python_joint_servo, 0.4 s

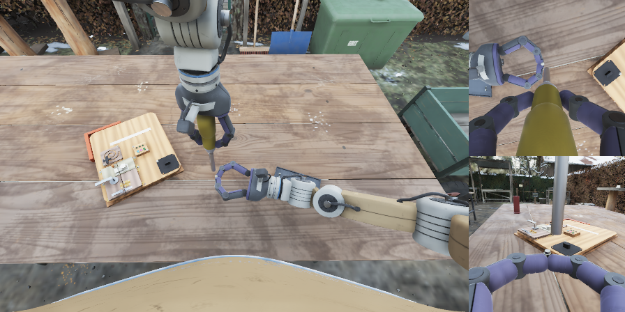R joints 34 27 -85 85 5 25 127, 340 53 99, 20 98 -1, 98 -20 0, 0, tips 0 -6 129, 0 7 130. L joints 124 -2 -108 94 -69 32 86, 348 53 254, -2 2 -100, 19 98 2, 22, tips 0 19 146, 0 -19 146. Torso joints 497. Base. Head 0 57. Camera 92 -1 593, 54 0 -84, 0 -100 0
right.servo_j([0.600, 0.475, -1.483, 1.488, 0.093, 0.435, 2.225])
right.gripper.move(0.000)
right.move_thumb(0.000, -0.006, 0.129)
right.move_index(0.000, 0.007, 0.130)
left.servo_j([2.167, -0.040, -1.890, 1.649, -1.203, 0.560, 1.495])
left.gripper.move(0.022)
left.move_thumb(0.000, 0.019, 0.146)
left.move_index(0.000, -0.019, 0.146)
torso.move(0.497)
base.move(0.000, 0.000, 0.000)
head.move(-0.001, 0.994)

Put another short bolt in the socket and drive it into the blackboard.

right.servo_j([0.598, 0.473, -1.484, 1.482, 0.094, 0.439, 2.224])
right.move_thumb(0.000, -0.002, 0.126)
right.move_index(0.000, 0.001, 0.127)
left.servo_j([2.161, -0.063, -1.910, 1.636, -1.173, 0.554, 1.510])
left.gripper.move(0.007)
left.move_thumb(0.000, -0.010, 0.130)
left.move_index(0.000, 0.024, 0.118)
torso.move(0.499)
